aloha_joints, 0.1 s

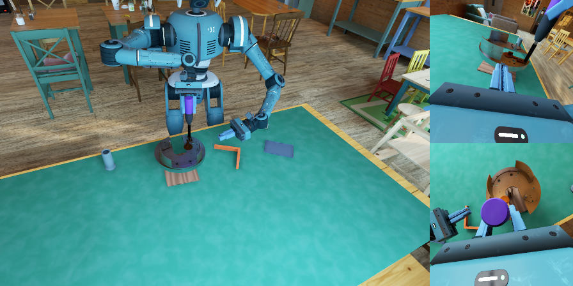R joints 95 31 -96 121 -123 89 -82, 464 -81 256, 58 -5 -81, -9 -100 0, 35. L joints 38 38 -55 82 -46 41 -88, 522 56 145, 25 -95 -19, -97 -26 3, 3. Torso joints 416. Base. Camera 1368 -167 876, -73 17 -66, 18 98 6
[0.656, 0.655, -0.954, 1.424, -0.805, 0.717, -1.531, 0.02, 1.659, 0.533, -1.682, 2.116, -2.155, 1.546, -1.436, 0.31, 0.416, 0.000, 0.000, 0.000]

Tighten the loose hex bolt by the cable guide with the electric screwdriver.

[0.660, 0.609, -0.956, 1.401, -0.820, 0.700, -1.556, 0.00, 1.654, 0.533, -1.686, 2.112, -2.156, 1.541, -1.438, 0.01, 0.416, 0.000, 0.000, 0.000]
